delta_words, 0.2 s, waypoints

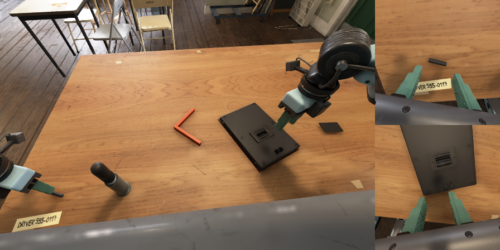R 286 369 276, 0 100 -1, 89 0 45, 40. L -423 471 122, 1 100 0, 98 -1 -21, 55. Base. Head -6 54. Camera 552, 0 81 59, 100 0 0

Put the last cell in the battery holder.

R down 1 tipaway 0 L left 4 down 23 near 4 cw 2 tipleft 1 B500500500
